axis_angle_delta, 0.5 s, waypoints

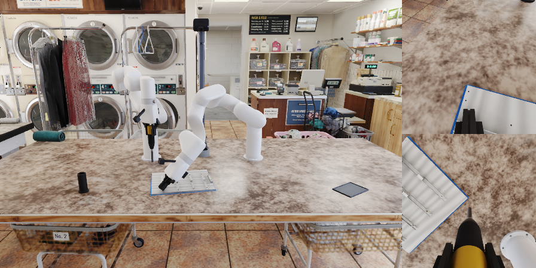R 295 -279 247, 0 2 -100, -57 -82 -1, 35. L 526 -186 40, 30 -64 -71, -90 -43 0, 0. Camera 1715 -6 627, -96 0 -27, 0 100 0

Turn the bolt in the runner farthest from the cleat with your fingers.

right position: 0.0 0.0 0.1; rotation: -0.85 0.42 -0.32 0.5; gripper: 0.0
left position: 0.2 0.1 -0.4; rotation: 0.01 -0.01 -1.00 10.9
